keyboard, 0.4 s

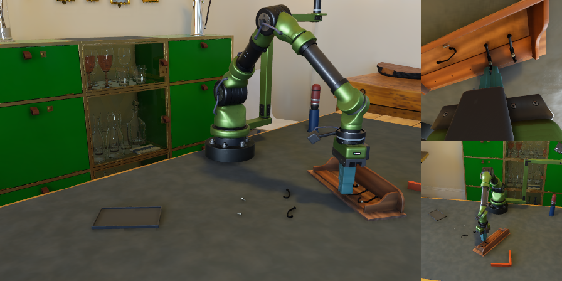R 340 408 941, 1 100 0, 5 0 -100, 4. Camera 443, 0 29 96, 100 0 0

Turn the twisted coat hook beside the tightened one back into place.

> s3 q10 x4
